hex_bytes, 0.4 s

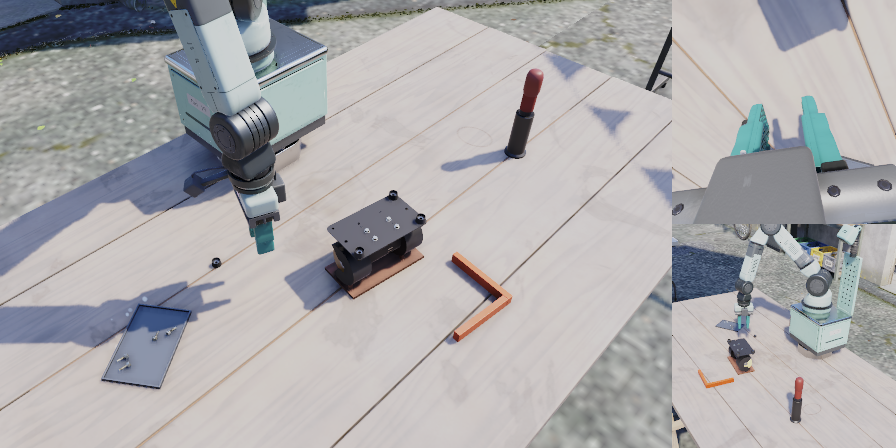R -129 698 664, 1 100 0, 38 -1 -93, 32. Camera 814, 0 71 71, 100 1 0

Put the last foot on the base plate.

56456398D7FE803583A81
